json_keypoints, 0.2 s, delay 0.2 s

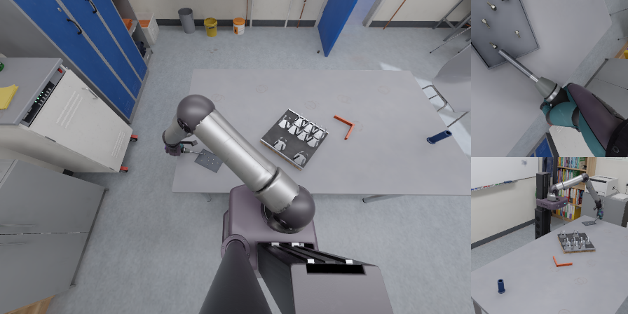R 448 497 29, 75 20 -63, -66 20 -72, 0, tips 36 65 101, 20 37 70, 6 35 69, -9 31 65, -21 30 63. Base. Camera 2 158 844, 41 0 -91, 1 -100 0
{"arm": {"points": [357.6, 472.6, 104.3, 454.2, 494.9, 35.9, 440.9, 499.0, 21.5], "thumb": [36.0, 65.5, 101.5], "index": [20.0, 36.7, 69.8], "middle": [5.8, 35.3, 69.3], "ring": [-9.1, 30.9, 64.7], "little": [-21.5, 29.7, 62.6]}, "base": [0.0, 0.0, 0.000]}

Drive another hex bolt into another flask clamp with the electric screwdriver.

{"arm": {"points": [364.5, 467.3, 100.3, 461.4, 484.2, 30.8, 448.2, 488.8, 16.5], "thumb": [34.3, 69.2, 99.2], "index": [20.9, 44.1, 55.3], "middle": [4.8, 42.3, 57.3], "ring": [-10.2, 41.7, 55.3], "little": [-21.4, 39.4, 48.3]}, "base": [0.0, -0.1, 0.000]}
